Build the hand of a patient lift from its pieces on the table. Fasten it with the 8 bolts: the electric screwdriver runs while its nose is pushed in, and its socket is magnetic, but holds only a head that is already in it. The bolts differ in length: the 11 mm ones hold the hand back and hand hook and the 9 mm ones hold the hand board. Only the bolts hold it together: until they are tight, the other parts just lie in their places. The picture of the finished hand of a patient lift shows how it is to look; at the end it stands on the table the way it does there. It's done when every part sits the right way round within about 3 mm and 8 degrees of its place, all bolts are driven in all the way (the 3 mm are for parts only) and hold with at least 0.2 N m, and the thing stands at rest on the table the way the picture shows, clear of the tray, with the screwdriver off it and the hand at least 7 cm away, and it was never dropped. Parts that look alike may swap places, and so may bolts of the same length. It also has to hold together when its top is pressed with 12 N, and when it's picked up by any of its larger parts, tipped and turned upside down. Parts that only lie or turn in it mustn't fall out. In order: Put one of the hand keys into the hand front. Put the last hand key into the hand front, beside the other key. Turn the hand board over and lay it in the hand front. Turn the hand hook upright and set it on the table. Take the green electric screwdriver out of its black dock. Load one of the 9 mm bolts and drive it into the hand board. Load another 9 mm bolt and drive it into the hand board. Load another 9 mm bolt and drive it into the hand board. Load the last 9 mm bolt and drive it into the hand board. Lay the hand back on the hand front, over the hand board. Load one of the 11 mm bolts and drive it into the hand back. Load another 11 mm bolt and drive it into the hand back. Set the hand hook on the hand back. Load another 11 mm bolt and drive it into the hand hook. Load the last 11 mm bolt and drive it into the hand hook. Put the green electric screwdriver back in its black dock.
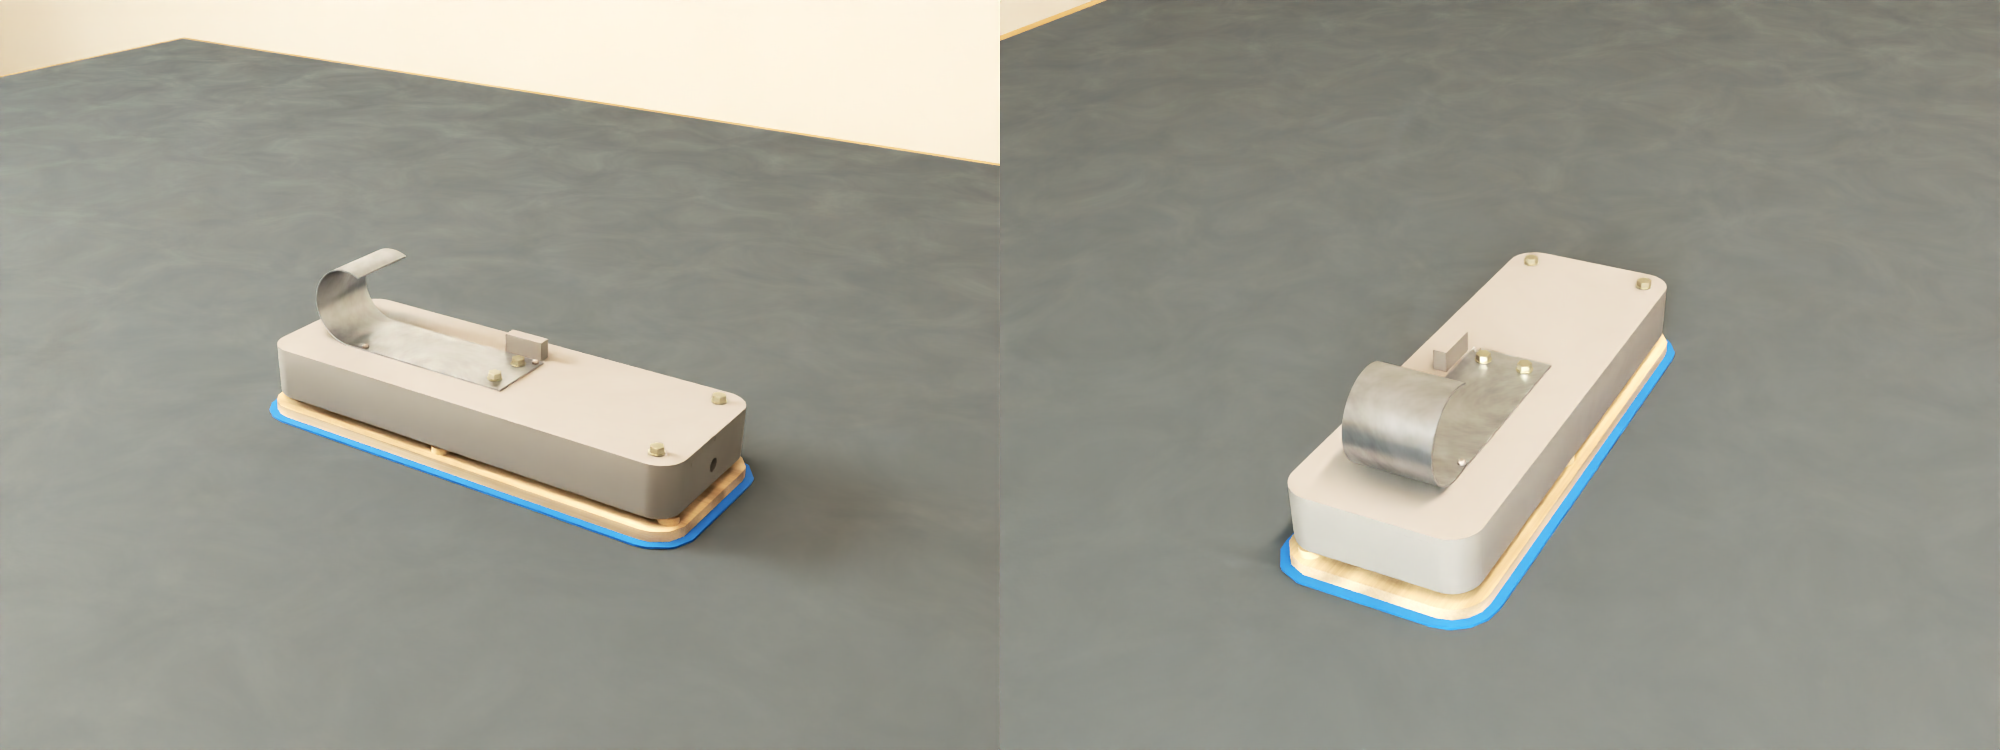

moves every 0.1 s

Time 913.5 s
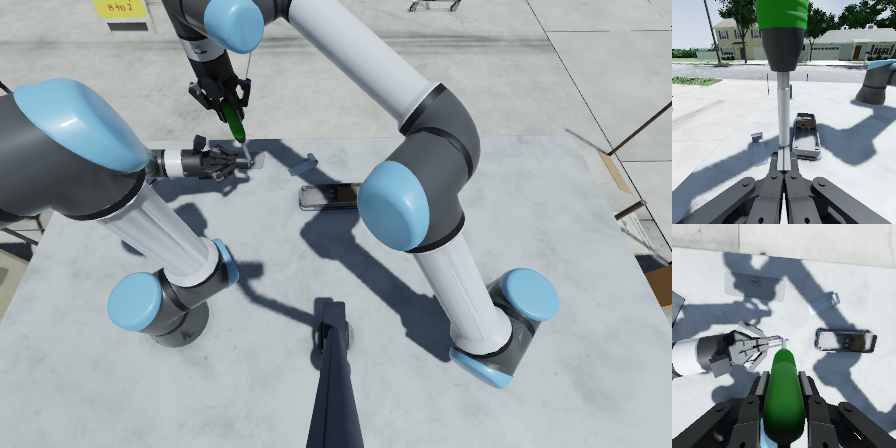C562 R437628393500600499599500516031 L434670392595524521521501402000

R500497500
R500497500
R500500500
hold
hold
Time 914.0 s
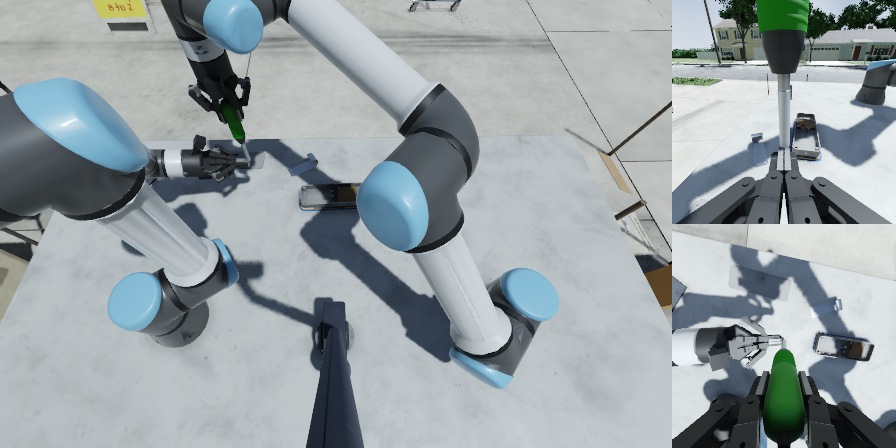C562 R437628393501600499598500521031 L434670392595523521521501402000

hold
hold
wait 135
L498499499
R500498500 L490497497
R500497500 L485496496502503502500
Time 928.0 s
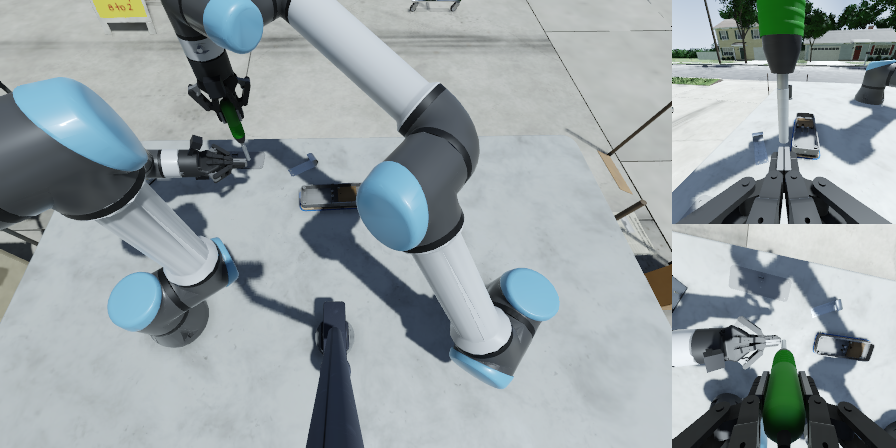C562 R437627393500600499598500521031 L431669391595524521521501402000

R500494500 L486498496508511507500
R500492500 L490500498512519511500
R500491500 L493502499515523514500
R502490500 L495503500517525515500
R508489500 L497503501517525515500
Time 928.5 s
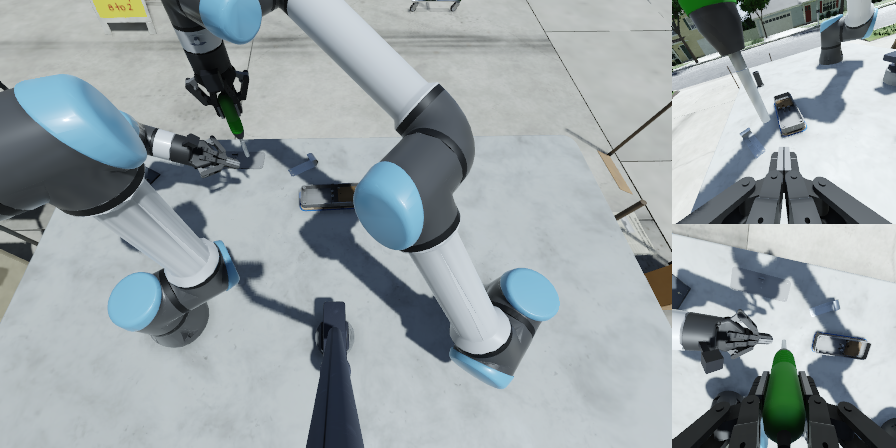C562 R437623393500600499598500521031 L426669390590544495481527406000

R518490500 L498502501517525516540
R532494500 L499502501517525516540
R545498500 L498503502517525515540
R551499500 L499504502516525515529
R548498499501500500500 L500503503517525516500
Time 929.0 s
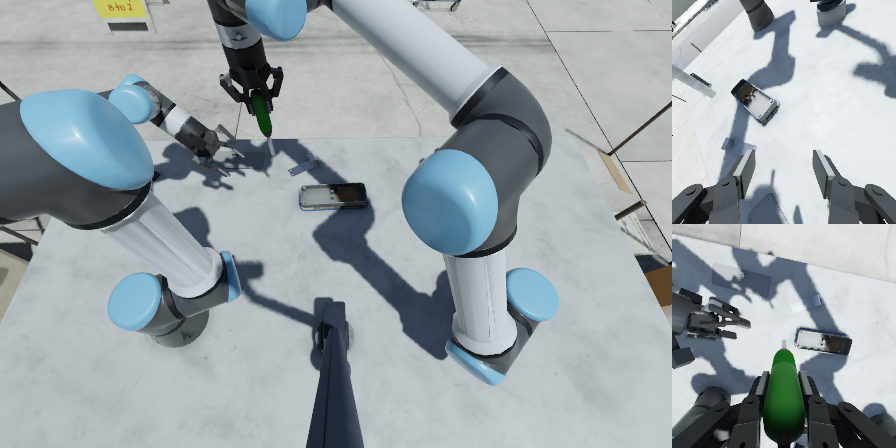C562 R458621393500600499598500521031 L426671391566571476433540437061

R537496499 L500503503517525516500
R524496500 L499503503517525516500
R510497501 L499503502517525516500
L500503502517525516500
R500500500 L500504502517525516500
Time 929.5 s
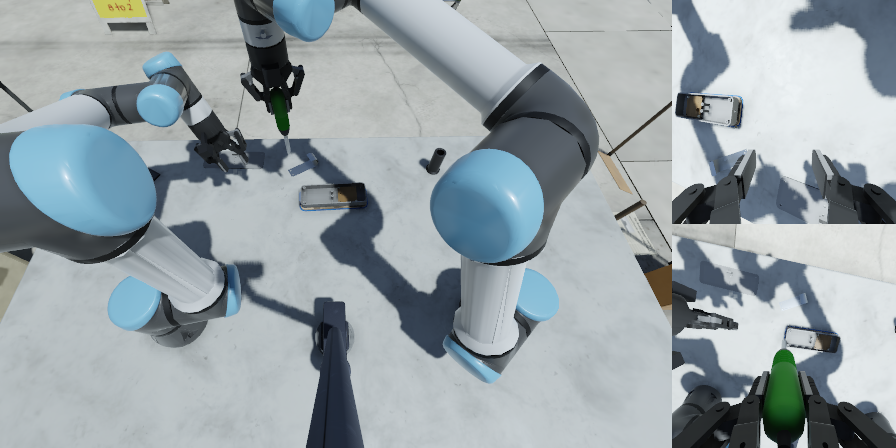C562 R467621393501600499598500521031 L426673392530593479405528489060

L500504503517524516500
L500503503516522516500
L500503503514520514500
L500502502511515511500
L500502500508509507500
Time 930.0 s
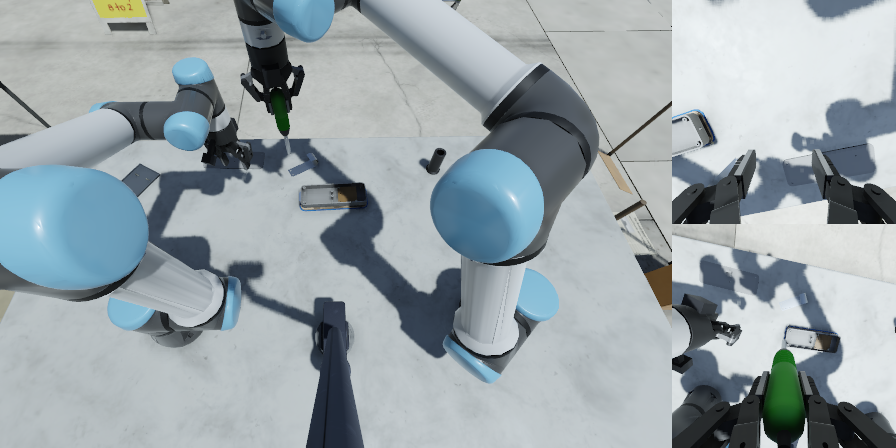C562 R467621393500600499598500521031 L425674394502600498404502528060

L500501499
hold
hold
hold
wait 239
R503499500 L501501500500503500460
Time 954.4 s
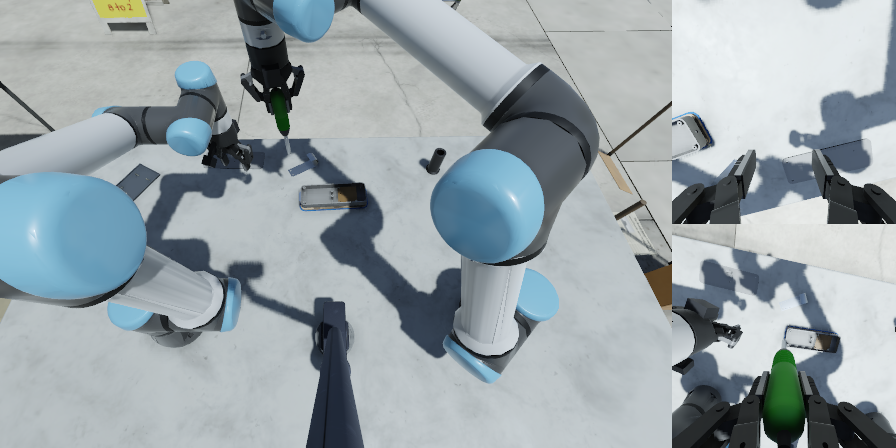C562 R467621393500600500598500521031 L425674394500600500404500529060

R511499501 L505502501500510500500
R521499502 L510503502500517500500
R534499502 L515504502500524500500
R544499502 L518506501500530500500
R547499503 L519507501500533500500
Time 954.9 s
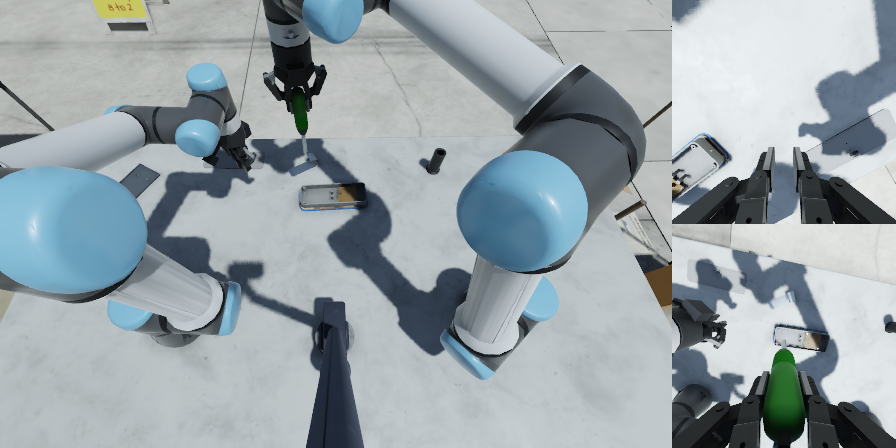C562 R481621394500600499598500521031 L431676395500600500421500561020

R548500503 L521507501500535500500
R545499502 L522507500500536500500
R538498501 L522506501500535500500
R528498501 L522507502500535500500
R517499500 L522508502500536499500
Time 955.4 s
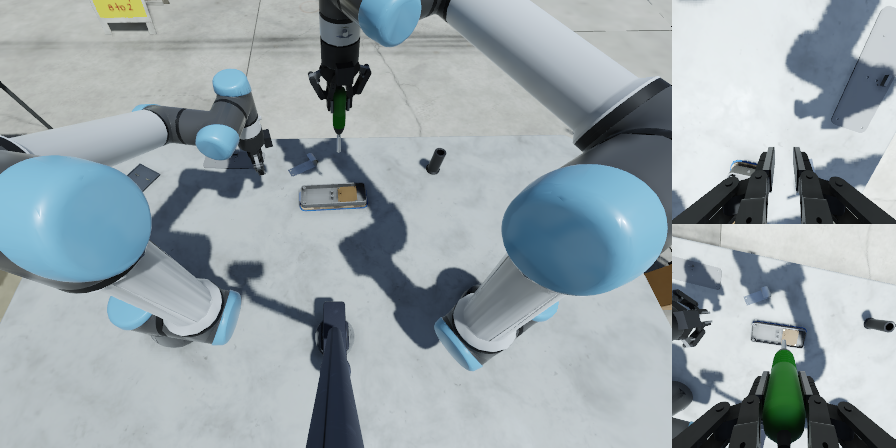C562 R502621395500600499598500521031 L443680395499600500477500597020

R508499500 L521508502500536499500
L521507502500535500500
L520507501500535500500
L520507501500536499500
L520507501500536499500
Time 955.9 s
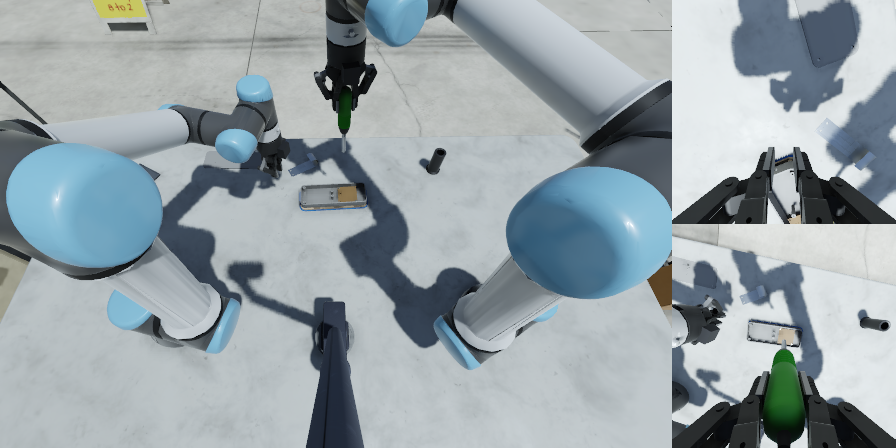C562 R504621395501600499598500521031 L455684396500600500543500590020

L521506502500536500500
L521506502500535500500
L521506501500535500500
L520507501500535500500
L519509502500534499500
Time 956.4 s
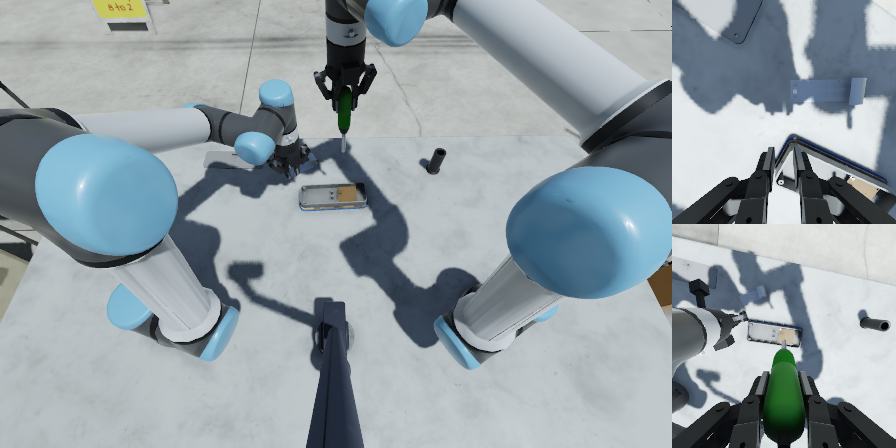C562 R504621395501600499598500521031 L466688397499600500590500544020

L517513501499532499500
L515515501500526500500
L510518501500516500500
L505516501500507499500
L502509500
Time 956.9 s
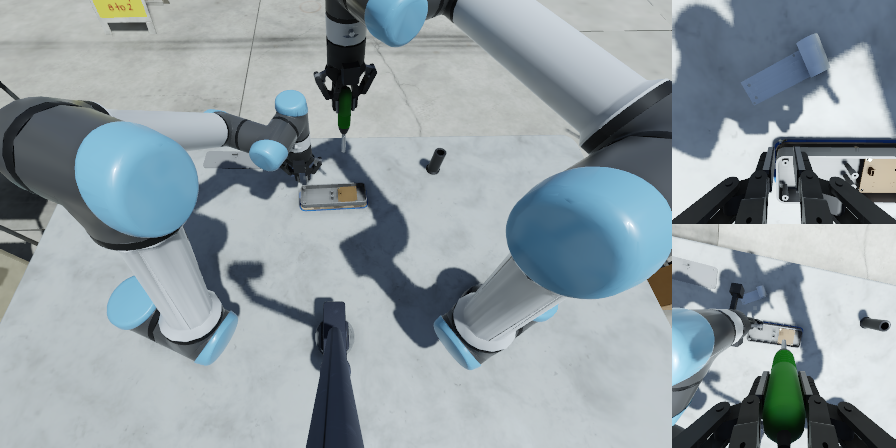C562 R504621395501600499598500521031 L473695397500600500600500506020

hold
hold
hold
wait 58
L499500500500500500496
L499501500500495500500
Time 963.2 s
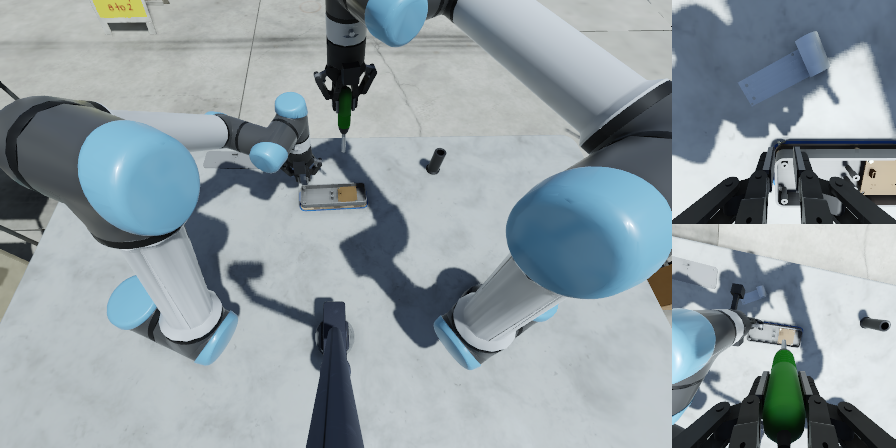C562 R504621395500600499598500521031 L473697397500600500600500506020

L498502500500489500500
L498502500500487500500
L499502500500488500500
hold
L500500500500498501500
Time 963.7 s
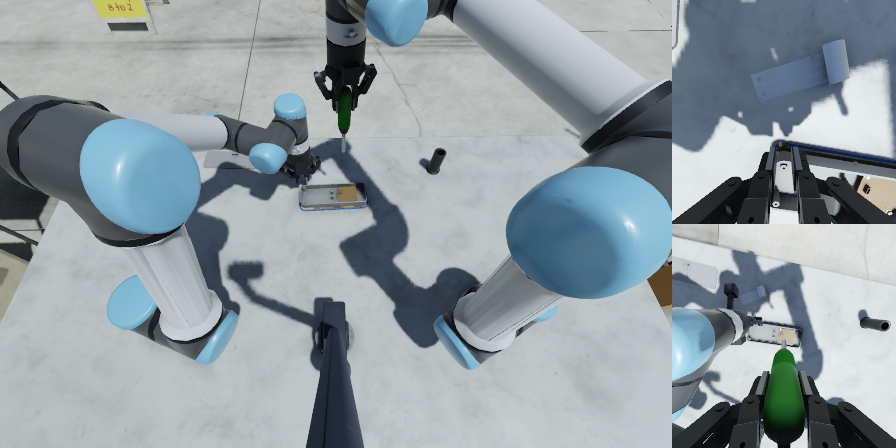C562 R504621395500600499598500521031 L472698397500600500597500524016

hold
L500500500500500500500
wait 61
L500501500
L500503501
L500505501
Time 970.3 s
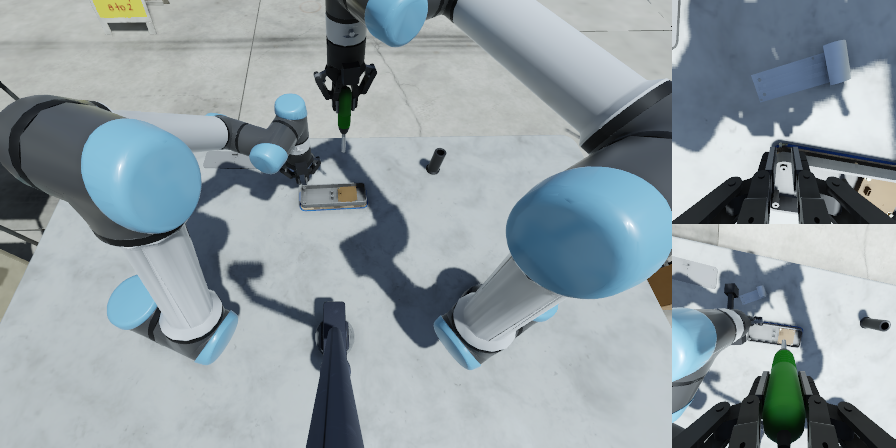C562 R504621395500600499598500521031 L472698398500600500597500525016

L500505501
L500505500
L500505500
L500505500
L500506499
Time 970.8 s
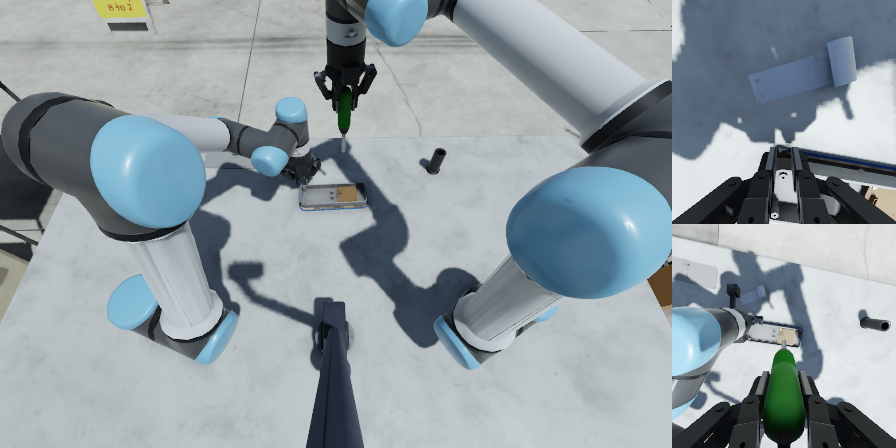C562 R504621395500600499598500521031 L472701398500600500597500525016

L500506499
L500505500
L499505500
L499505500
L499505501
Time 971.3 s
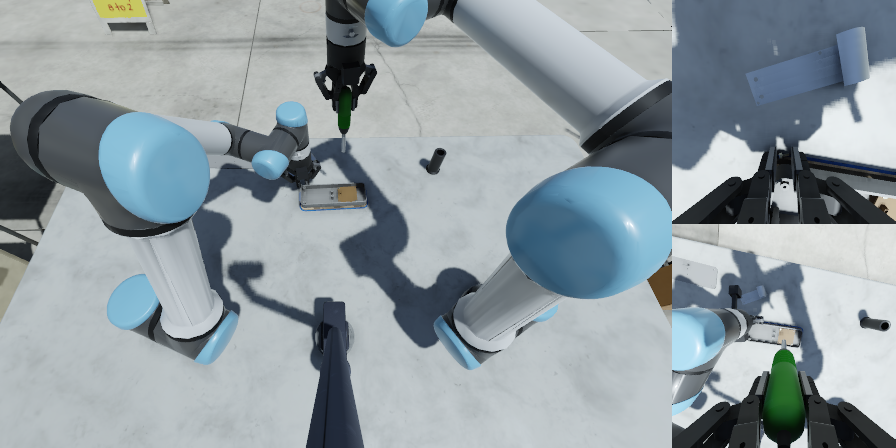C562 R504621395500600499598500521031 L472704398500600500597500525016

L500503501
L500502500
L500501500
L500502500
hold
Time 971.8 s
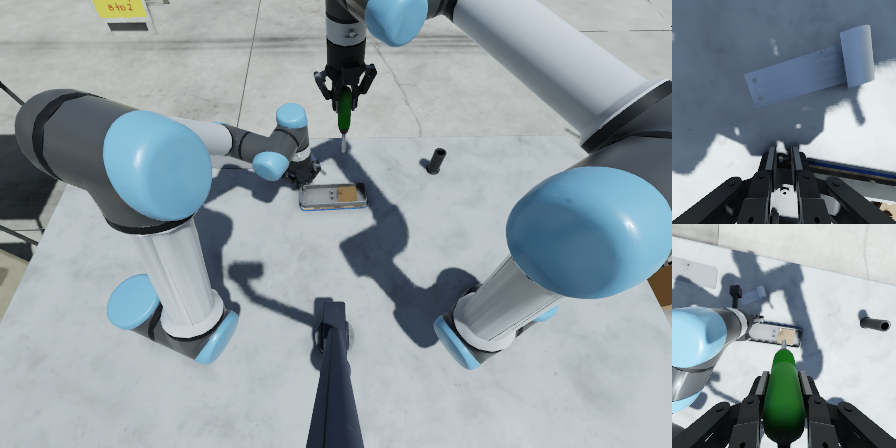C562 R504621395500600499598500521031 L472705398500600500597500525016

L500502499
hold
L500502500
L500502500
hold
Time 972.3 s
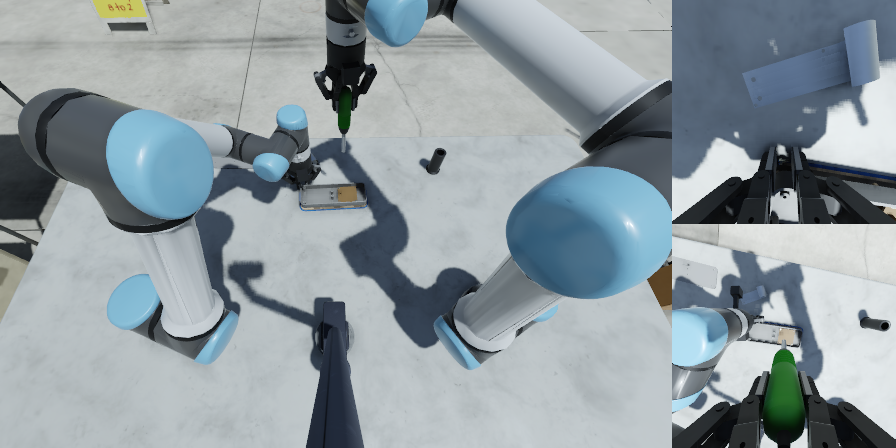C562 R504621395500600499598500521031 L472706398500600500597500525016

L500500500
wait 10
L500499500500500500484
hold
L500500500
hold
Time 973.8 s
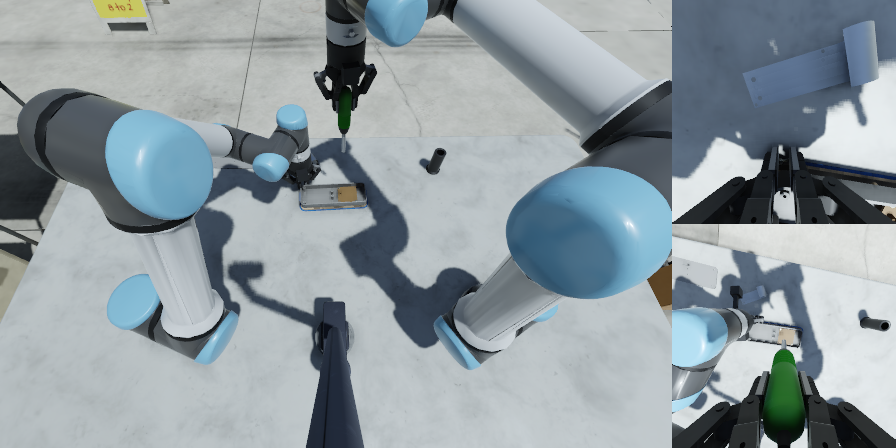C562 R504621395500600499598500521031 L472706398500600500597500525011

hold
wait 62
L500500501
L498499503
L495499504
L491500505
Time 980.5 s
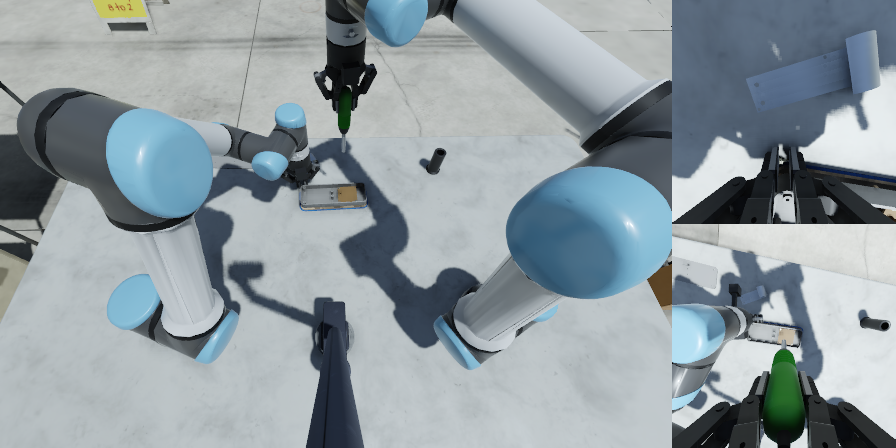C562 R504621395500600499598500521031 L470706399500600500597500525011

L487501505
L482501504
L480500503
L479501503
L482501502
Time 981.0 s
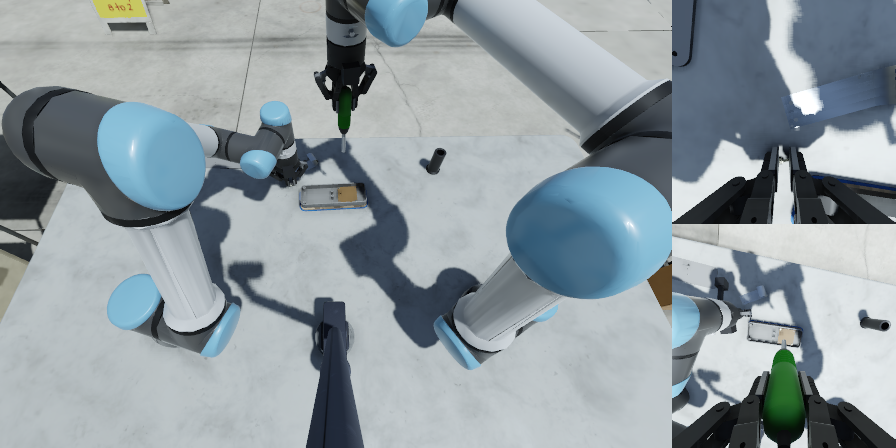C562 R504621395500600499598500521031 L461706401500600500597500525011

L486501500
L489502499
L492505499
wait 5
L498505499
hold
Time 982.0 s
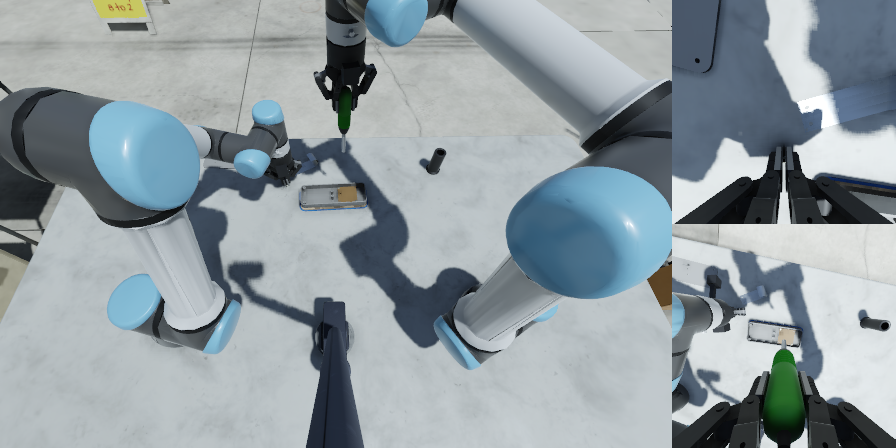C562 R504621395500600499598500521031 L457705401501600500597499525003

hold
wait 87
L500504499
L500502499
hold
L500501498
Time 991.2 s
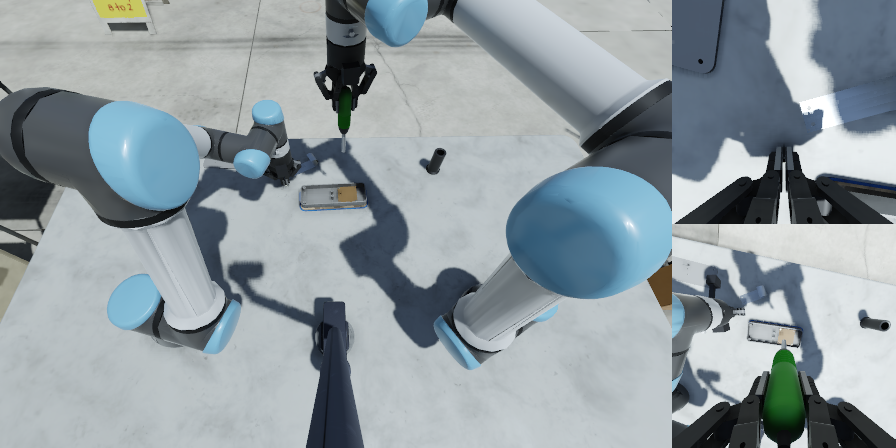C562 R504621395500600499598500521031 L457705401500600500597500525002

hold
hold
L500500500
L500500500500500500514
L501501500500500500508
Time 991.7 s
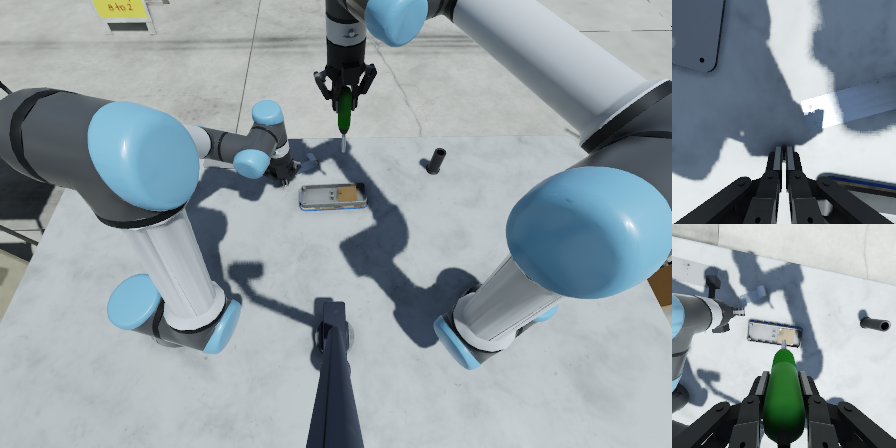C562 R504621395500600499598500521031 L456705401500600500597500525004

hold
hold
hold
hold
L500499500
L499497501
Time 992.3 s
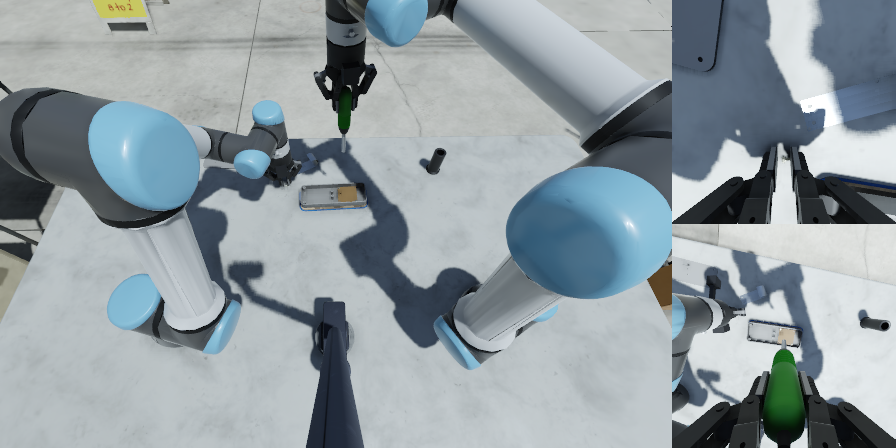C562 R504621395500600499598500521031 L457705401500600500597500525014

L499496501
L500497501
hold
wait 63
L500499500500499500500
L500495499500494500500
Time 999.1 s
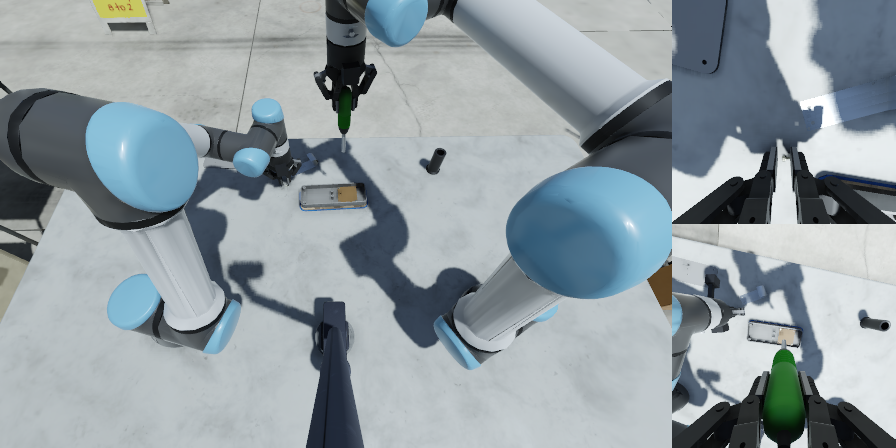C562 R504621395500600499598500521031 L456704401500600500597500525014

L501492499500487500500
L502493499500478500500
L503495499500469500500
L503497499500465500500
L503498499501464500500
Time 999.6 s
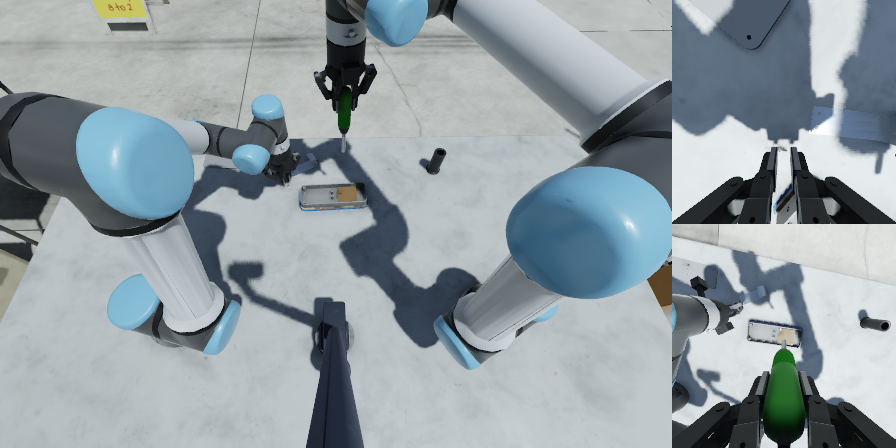C562 R504621395500600499598500521031 L458701401500600500576500565014

L503499499501464500500
L503499499500464500500
L503499499500463500500
L503498498500463500500
L503498498500465500500
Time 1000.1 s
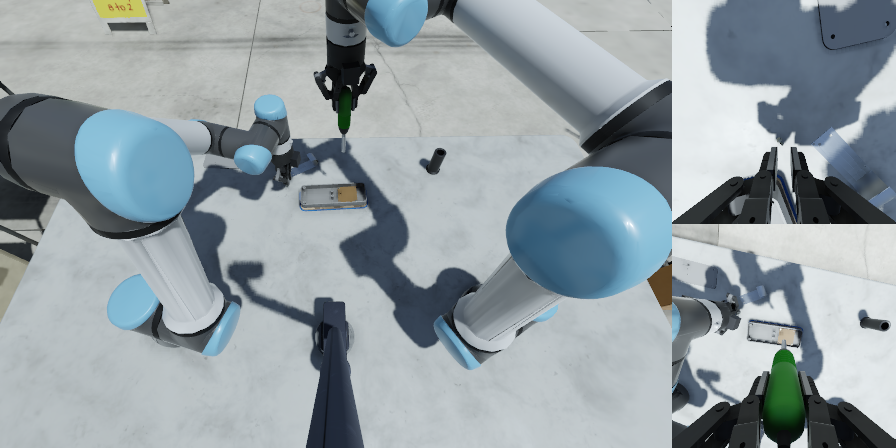C562 R504621395500600499598500521031 L459700400500600500517500599014

L503498499500468500500
L503499499500476500500
L502499499500484500494
hold
L500500500500498500500
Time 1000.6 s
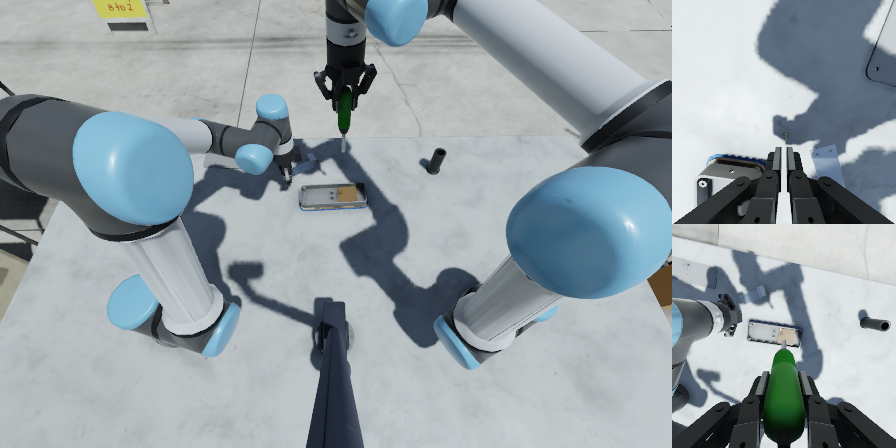C562 R504621395500600499598500521031 L460699399500600500478500598006

hold
hold
hold
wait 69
L500502500500501500500
L500507500501502500500
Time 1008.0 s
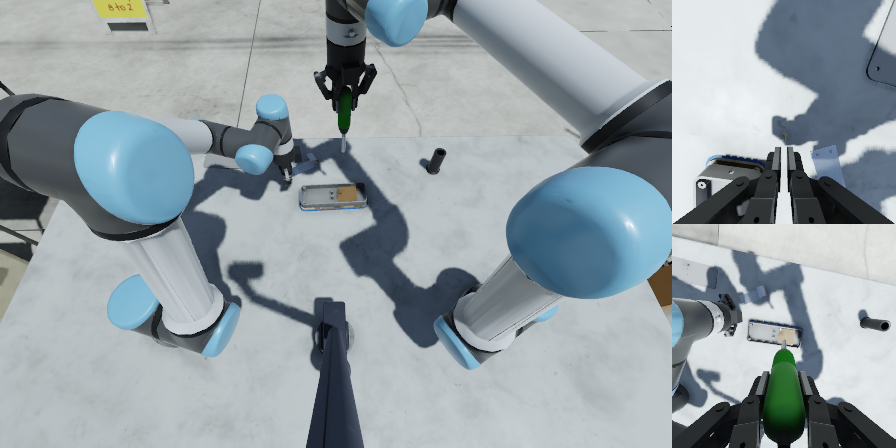C562 R504621395500600499598500521031 L460700399500600500479500598006

L500510499501503500500
L500509499
L500505500
hold
hold
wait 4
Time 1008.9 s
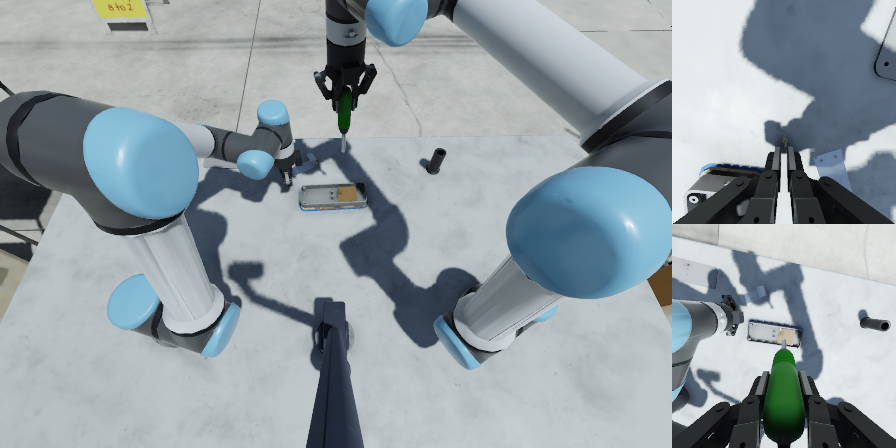C562 R504621395500600499598500521031 L460703399500600501481499598006

L500501501
L500503501
L500504501
L500504500
L500503500
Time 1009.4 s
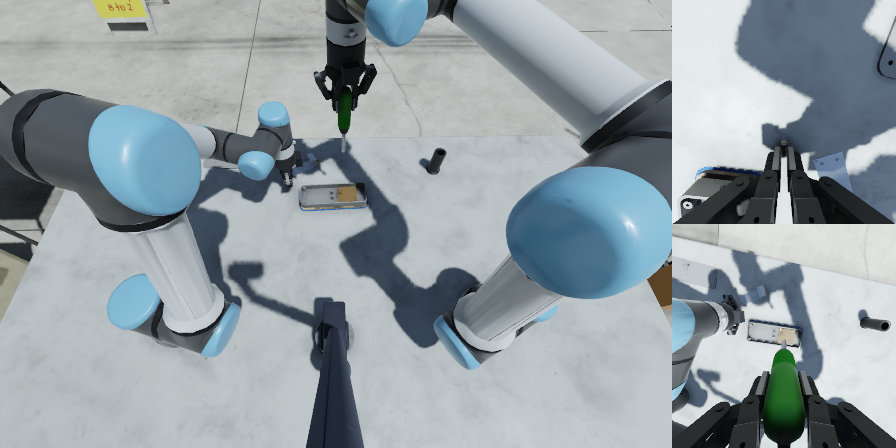C562 R504621395500600499598500521031 L460705399500600500481500598006

L501502500
L501502500
L500502500
L500502500
L500502500
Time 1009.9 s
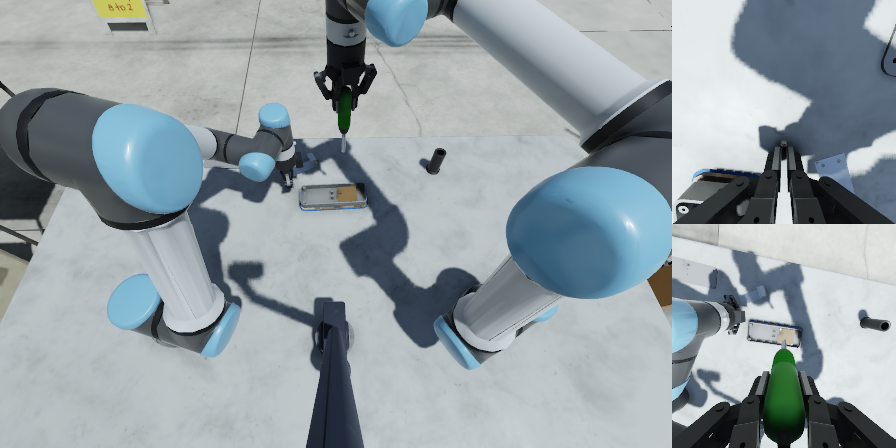C562 R504621395500600499598500521031 L460706400500600501481499598006

L500502500
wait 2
L500502500
L500502500499500500494
L500500500500500500500
hold
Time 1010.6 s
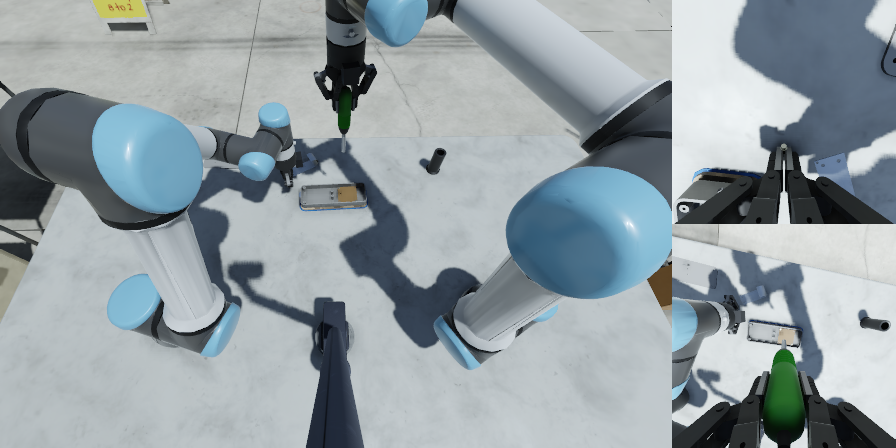C562 R504621395500600499598500521031 L460706400500600500481500598002

hold
hold
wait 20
L500500500500500500514
L500500500500500500505
hold
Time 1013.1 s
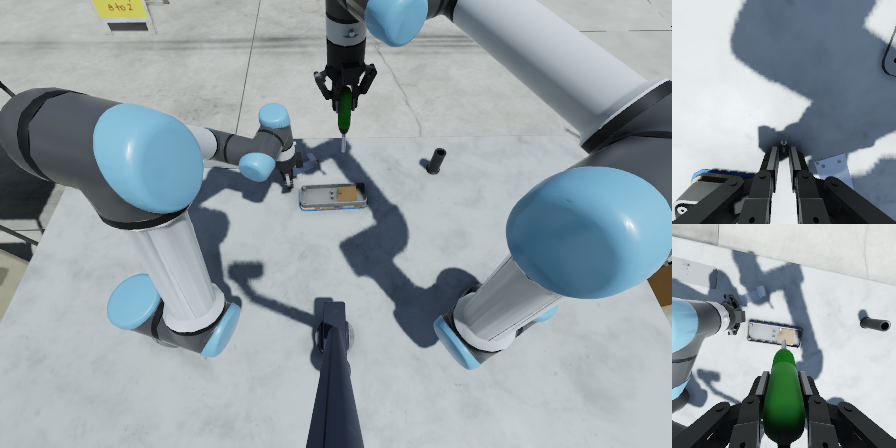C562 R504621395500600499598500521031 L460706399500600500481500598010

hold
hold
hold
L500498500
L500492500
L500488500
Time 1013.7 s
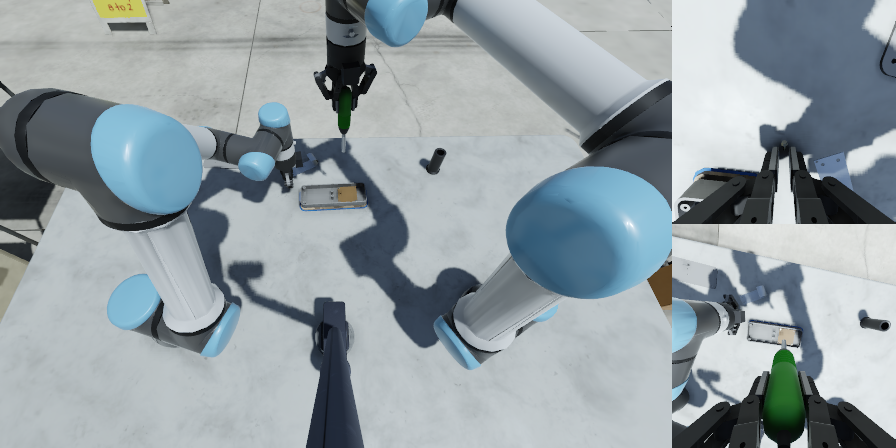C562 R504621395500600499598500521031 L460705399500600500481500598011

L500487500
L500490500
hold
L500499500
L500500500500500500503
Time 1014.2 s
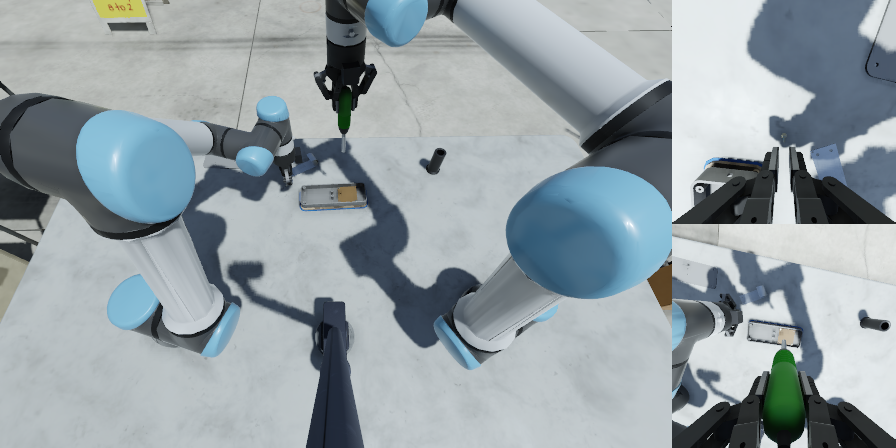C562 R504621395500600499598500521031 L460701400500600501481499598011

hold
L500500500500500500494
hold
hold
hold
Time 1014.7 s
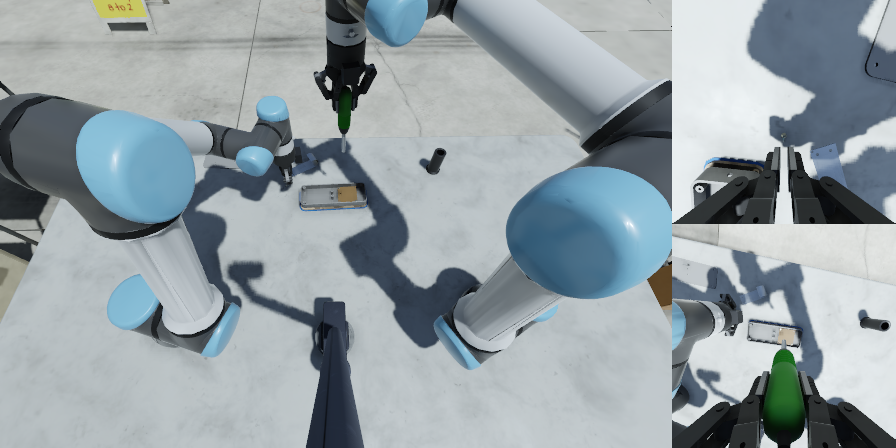C562 R504621395500600499598500521031 L460701400500600501481499598007

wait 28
L501502500
L501504500
L500506500
L500505500
L500505500
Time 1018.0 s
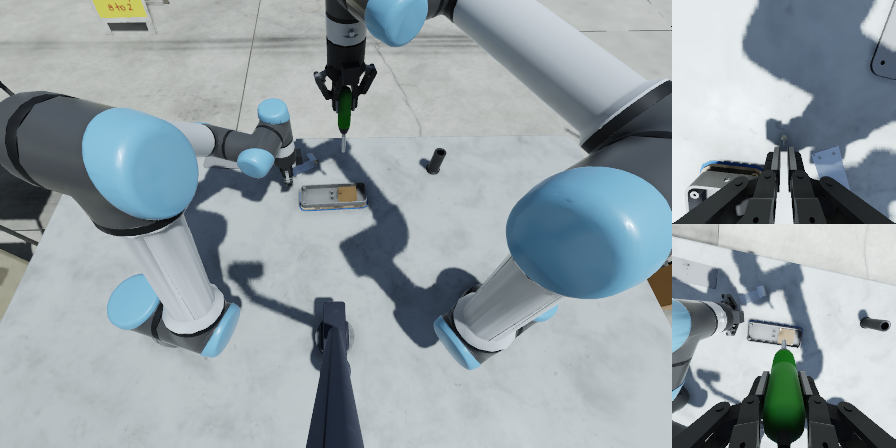C562 R504621395500600499598500521031 L461702400500600501481499598007

L500505500
L499505500
L499503500
L500502501
L500502501
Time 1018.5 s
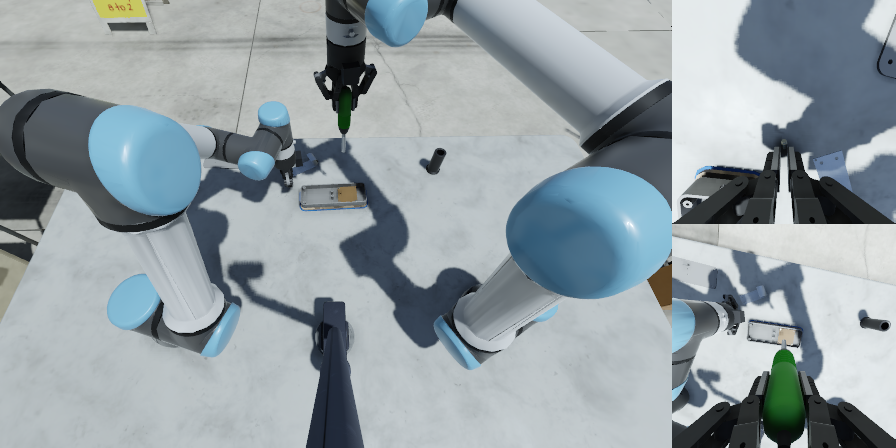C562 R504621395500600499598500521031 L460705400500600501481499598007

L500502500
L500502499
L500502500
L499502500
hold
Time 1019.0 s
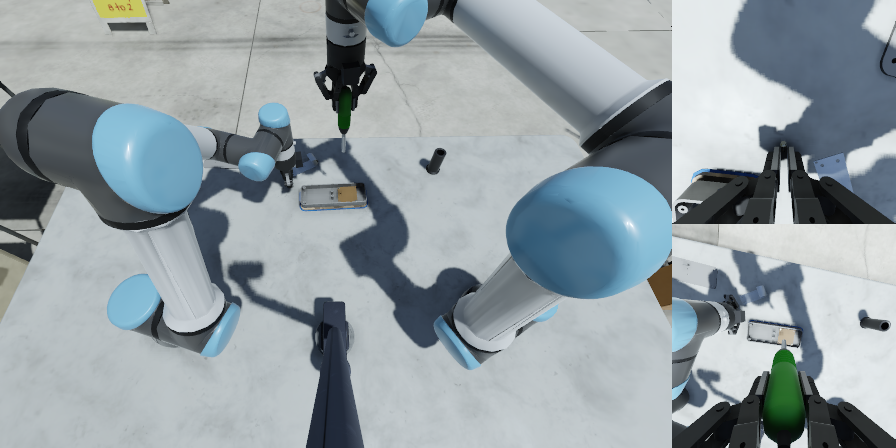C562 R504621395500600499598500521031 L460706400500600501481499598007

L500501499
hold
L500502500
hold
L500500500
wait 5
L500500500500500500493
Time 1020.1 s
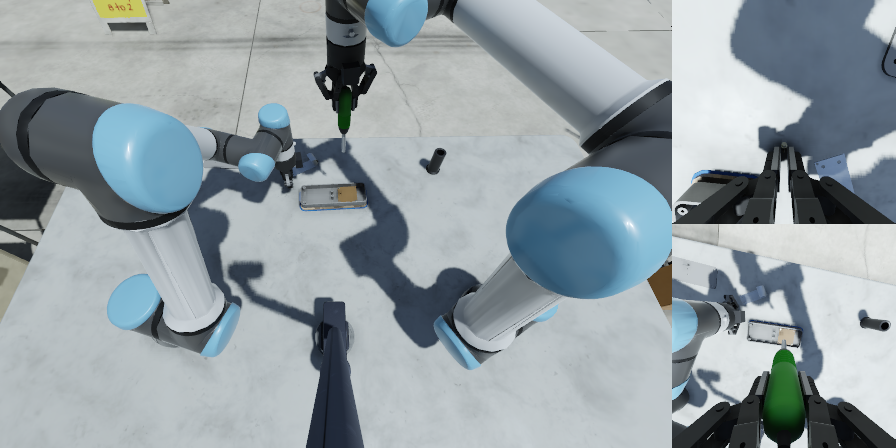C562 R504621395500600499598500521031 L460706399500600501481499598007

hold
hold
hold
hold
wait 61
L500496500
